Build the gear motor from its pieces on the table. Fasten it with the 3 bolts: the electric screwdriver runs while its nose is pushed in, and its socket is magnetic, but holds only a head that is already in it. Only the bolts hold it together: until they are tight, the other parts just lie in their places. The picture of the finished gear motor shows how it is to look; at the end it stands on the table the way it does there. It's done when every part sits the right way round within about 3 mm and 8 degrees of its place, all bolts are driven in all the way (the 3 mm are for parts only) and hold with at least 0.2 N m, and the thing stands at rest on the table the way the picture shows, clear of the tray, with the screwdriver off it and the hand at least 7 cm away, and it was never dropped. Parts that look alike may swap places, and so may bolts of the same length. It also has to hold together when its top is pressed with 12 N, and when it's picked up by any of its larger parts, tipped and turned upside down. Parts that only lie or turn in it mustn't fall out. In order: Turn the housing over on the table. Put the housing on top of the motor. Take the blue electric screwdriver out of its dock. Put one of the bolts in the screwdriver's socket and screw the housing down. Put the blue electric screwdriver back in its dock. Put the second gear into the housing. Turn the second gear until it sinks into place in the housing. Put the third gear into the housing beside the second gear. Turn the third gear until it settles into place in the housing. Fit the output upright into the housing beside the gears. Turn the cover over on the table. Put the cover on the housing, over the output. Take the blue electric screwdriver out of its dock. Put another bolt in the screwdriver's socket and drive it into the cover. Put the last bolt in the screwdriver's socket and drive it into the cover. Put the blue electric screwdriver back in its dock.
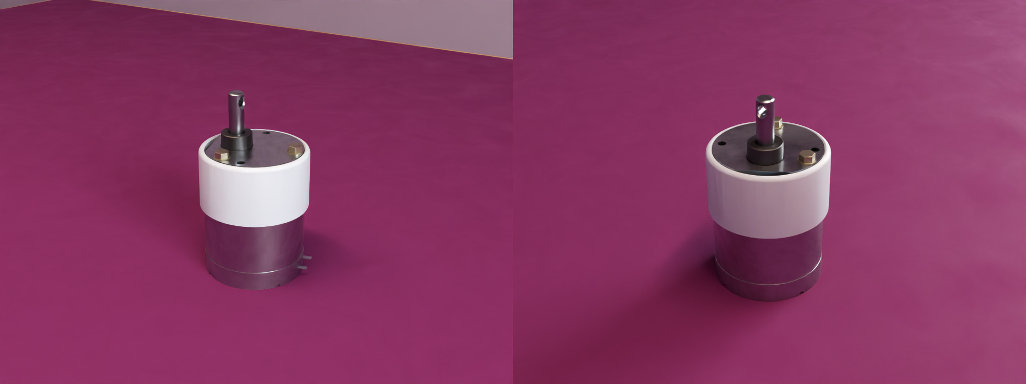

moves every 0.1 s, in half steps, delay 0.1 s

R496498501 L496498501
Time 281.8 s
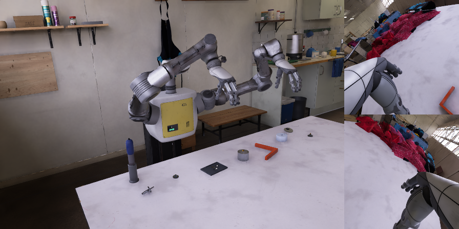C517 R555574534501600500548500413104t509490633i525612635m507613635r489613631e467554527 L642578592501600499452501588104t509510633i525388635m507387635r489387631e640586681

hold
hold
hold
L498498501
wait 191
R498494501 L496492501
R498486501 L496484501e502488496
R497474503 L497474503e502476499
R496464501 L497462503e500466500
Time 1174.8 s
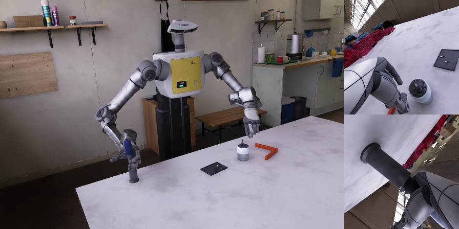C517 R434636518453505412588512454077t511502635i525592635m506600635r488602631e389617646 L590636574493600496494504600011t516469622i518430624m507453580r489456571e625622676

Rt511554478i498478442m500461441r501447440
Rt506530483i500499467m501487458r502473443
Rt503512491i500501490
Rt502506493m500500492r500502487
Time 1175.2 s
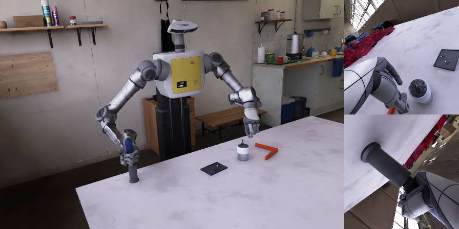C517 R434636518453505412588512454000t522563618i522544576m506543577r489539577e389617645 L590636574494600496494504600011t516469622i518430624m507453580r489456571e625622676

Ri500501494m500501492r500504488
Rt502509492i500501493r500506489
R501492504t501507497i500502493m500502492r500506486
R501486504t501506497i500502492m500503492r500507487
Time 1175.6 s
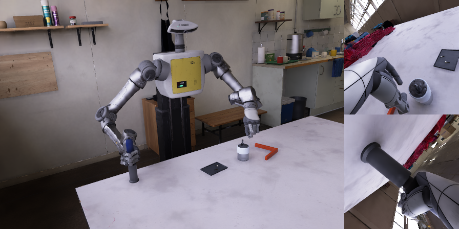C517 R434636518454505412588512454000t523565613i522542575m506542575r490536573e389617645 L590636574493600496494504600011t516469622i518430624m507453580r489456571e625622676

R501470504i501503492m500503491r500508487
R500454503i501503491m500504491r499509486
R500436503i501504490m500504490e463448473
R501424502m500505490r499510485
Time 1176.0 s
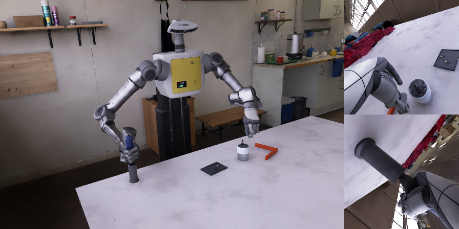C517 R434631518454504412588512454000t523565615i522542574m506541574r490536572e387614644 L590636574493600496494504600011t516469622i518430624m507453580r489456571e625622676

R503414500i500505490
R503410500i500506490m500506490r500510485
R503424503t502507496
R504444505m501507489r499510485
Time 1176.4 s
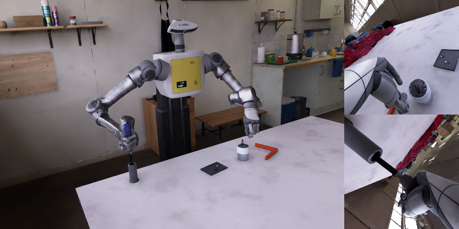C517 R434615518454504411588511454000t523565615i522542573m506541573r490535571e379601638 L590636574494600496494504600011t516469622i518430624m507453580r489456571e625622676

R503466503i501506490r499510485
Rm500508489
R500494503
hold
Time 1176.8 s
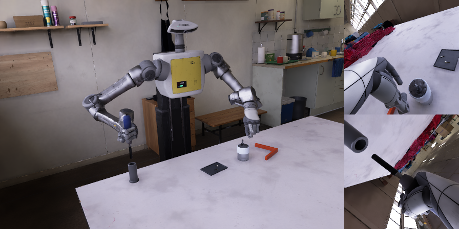C517 R435607518454504412588512454000t523564615i522542573m506541572r490535570e376595636 L590636574493600496494504600011t516469622i518430624m507453580r489456571e625622676

hold
Ri500506489r500511485
hold
hold
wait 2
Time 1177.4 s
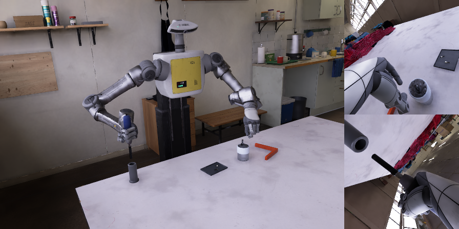C517 R434607518453504412588511454000t523564615i522541572m506541572r490535570e376595636 L590636574494600496494504600011t516469622i518430624m507453580r489456571e625622676

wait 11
Rr499511486
hold
hold
hold
hold
hold
Ri501506490m501509490
hold
hold
hold
hold
Rm500509490
hold
hold
hold
hold
hold
hold
hold
hold
Rm499509490
hold
hold
Ri500506490
hold
hold
hold
Rm500508490 L500492503
L500486503
L501480502
Rm501509490 L503480503
